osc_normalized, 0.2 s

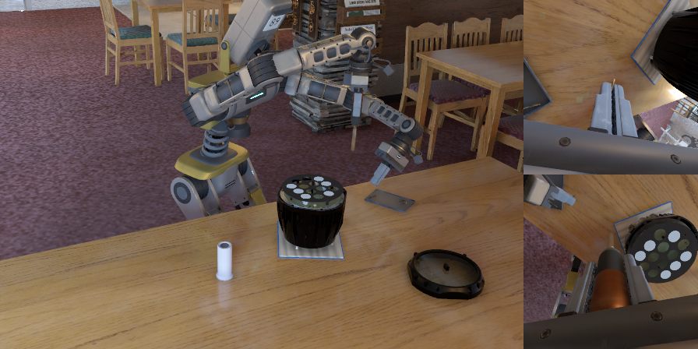R 489 -22 386, 0 0 -100, 44 -90 0, 31. L 522 103 110, -26 -58 -77, -34 -69 64, 2. Base. Camera 1213 -1585 991, -50 75 -44, 82 57 2

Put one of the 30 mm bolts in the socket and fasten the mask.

[0.003, 0.005, -0.010, -0.002, 0.002, -0.005, 1.00, -0.026, -0.096, 0.067, -0.061, 0.271, 0.256, 0.99, 0.000, 0.000, 0.000]
